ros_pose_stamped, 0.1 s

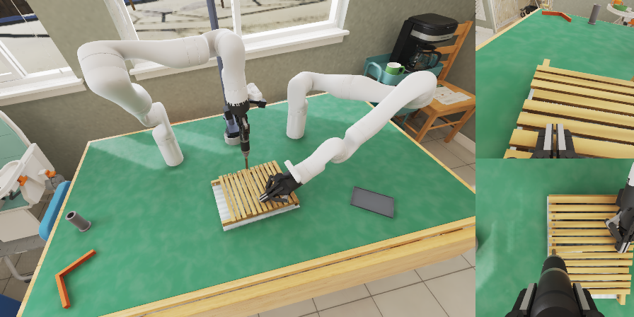R 280 10 272, 1 6 -100, 100 7 1, 36. L 452 43 69, 7 -86 -50, -98 -17 15, 3. Camera 908 -95 795, -69 8 -72, 21 97 -10
right_pose: {position: {x: 0.2800, y: 0.0096, z: 0.2724}, orientation: {x: -0.680, y: -0.733, z: -0.024, w: 0.017}}
right_gripper: {position: 0.0360}
left_pose: {position: {x: 0.4519, y: 0.0425, z: 0.0689}, orientation: {x: 0.684, y: -0.530, z: 0.338, w: 0.369}}
left_gripper: {position: 0.0028}

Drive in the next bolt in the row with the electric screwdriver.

right_pose: {position: {x: 0.2800, y: 0.0096, z: 0.2736}, orientation: {x: -0.680, y: -0.733, z: -0.024, w: 0.017}}
right_gripper: {position: 0.0267}
left_pose: {position: {x: 0.4515, y: 0.0420, z: 0.0663}, orientation: {x: 0.686, y: -0.531, z: 0.335, w: 0.369}}
left_gripper: {position: 0.0070}
